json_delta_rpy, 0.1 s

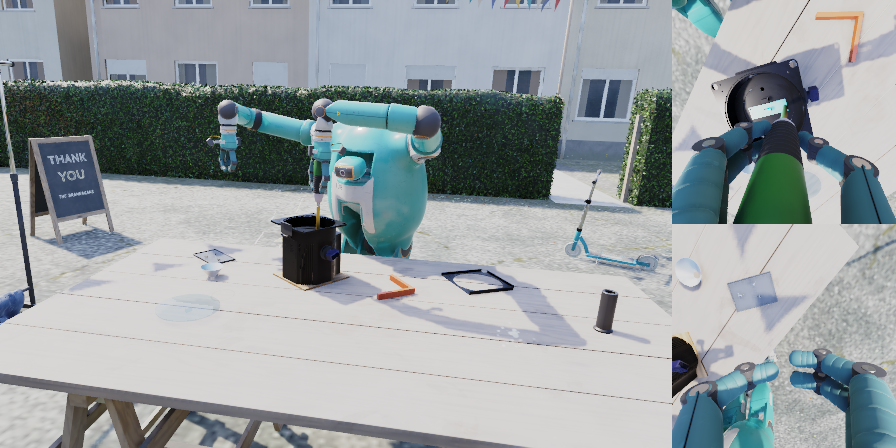R 399 -388 300, 1 -1 -100, -31 -95 0, 10, tips 0 -14 129, 12 13 131, -12 13 131. L 431 105 316, -1 -5 -100, 46 89 -5, 26, tips 0 21 144, 12 -22 146, -12 -22 146. Base. Camera 1514 1064 587, -75 -61 -26, -64 77 3

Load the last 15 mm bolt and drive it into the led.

{"left": {"position": {"x": -0.5, "y": -0.3, "z": -0.9}, "grip": 0.09}}
